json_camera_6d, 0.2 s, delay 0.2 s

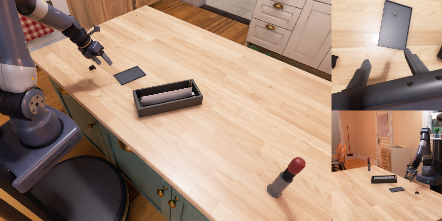R -301 -236 1080, 41 49 77, 83 14 -54, 70. Base. Camera 748, 0 -68 -74
{"arm": {"position": [-0.301, -0.236, 1.080], "rotation": [0.373, -0.861, 0.346, 0.831, 0.143, -0.538], "gripper": 0.070}, "base": [0.000, 0.000, 0.000]}

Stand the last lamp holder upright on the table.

{"arm": {"position": [-0.372, -0.275, 1.125], "rotation": [0.555, -0.830, 0.050, 0.723, 0.451, -0.524], "gripper": 0.070}, "base": [0.000, 0.000, 0.000]}
